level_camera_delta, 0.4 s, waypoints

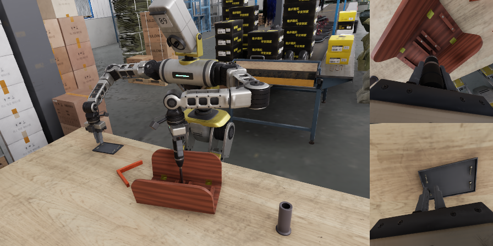R -550 660 1235, 0 100 0, 92 0 -39, 13. L -72 509 824, -1 100 -1, -25 1 97, 38. Base. Camera 1462, -4 43 90, 100 10 0

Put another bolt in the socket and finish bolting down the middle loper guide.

R500500500 L502505500501500500462 B500500500
